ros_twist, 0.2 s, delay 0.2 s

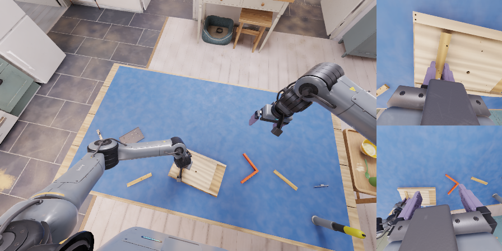R 512 -264 350, 0 -1 -100, 0 -100 1, 94. L 299 57 35, -1 0 -100, -18 -98 0, 20. Base. Camera 215 12 932, 35 8 -93, 21 -98 0

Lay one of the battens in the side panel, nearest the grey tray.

right_twist: {linear: {x: 0.000, y: 0.000, z: 0.000}, angular: {x: 0.00, y: 0.00, z: 0.00}}
right_gripper: {position: 0.094}
left_twist: {linear: {x: 0.010, y: 0.000, z: 0.001}, angular: {x: 0.00, y: 0.00, z: 0.00}}
left_gripper: {position: 0.000}
cmd_vel: {linear: {x: 0.000, y: 0.000}, angular: {z: 0.00}}
